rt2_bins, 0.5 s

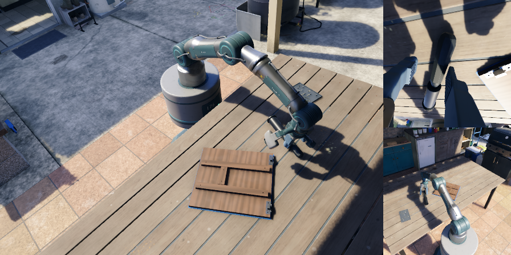R 683 -65 788, -29 13 -95, -41 -91 0, 62. Base. Camera 1053 -800 1770, -57 40 -72, 69 71 -15

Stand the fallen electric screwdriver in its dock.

0 128 129 123 128 128 128 79 128 128 128
